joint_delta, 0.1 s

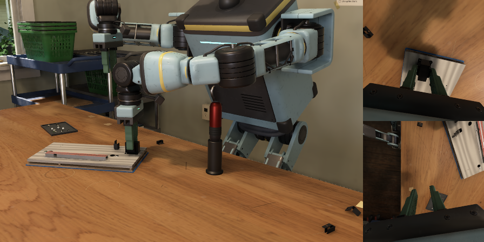R joints 121 65 -69 125 -77 107 -48, 401 -300 234, 0 1 -100, 94 34 0, 30. L joints 112 2 -93 76 -96 85 19, 511 -52 46, 0 0 -100, 83 56 0, 30. Torso joints 363. Base. Camera 1194 813 409, -69 -67 -26, -70 72 0

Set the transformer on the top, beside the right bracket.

L500500500500500500500515 B500500500
